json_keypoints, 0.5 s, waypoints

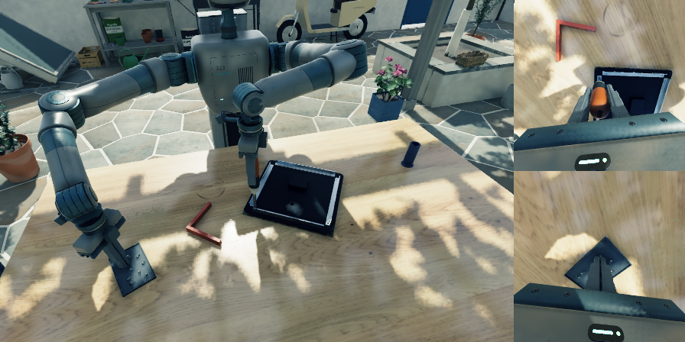R 684 -471 16, 5 9 -99, -87 49 0, 2. L 586 -45 171, 0 0 -100, -92 39 0, 36. Base. Camera 1224 -180 743, -74 17 -64, 25 97 -3
{"right": {"points": [677.5, -481.8, 135.5, 693.1, -476.2, 16.2, 674.3, -465.4, 16.2]}, "left": {"points": [585.5, -45.3, 291.5, 560.0, -33.7, 171.5, 611.5, -55.8, 171.5]}, "base": [0.0, 0.0, 0.000]}

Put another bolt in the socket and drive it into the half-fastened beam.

{"right": {"points": [677.9, -481.9, 134.9, 692.7, -475.9, 15.6, 675.3, -466.0, 15.6]}, "left": {"points": [585.6, -44.9, 286.9, 576.7, -40.6, 166.9, 595.1, -48.5, 167.0]}, "base": [0.0, 0.1, 0.000]}
